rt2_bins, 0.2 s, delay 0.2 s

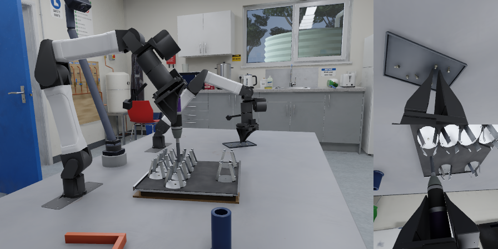R 360 -208 228, 55 17 -82, -29 96 0, 33. L 456 467 22, 5 -5 -100, 68 73 -1, 10. Camera 672 -941 344, -34 93 -16, 94 34 -3

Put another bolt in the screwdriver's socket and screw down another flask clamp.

0 125 127 128 127 131 128 177 128 128 128 128 128 128 219
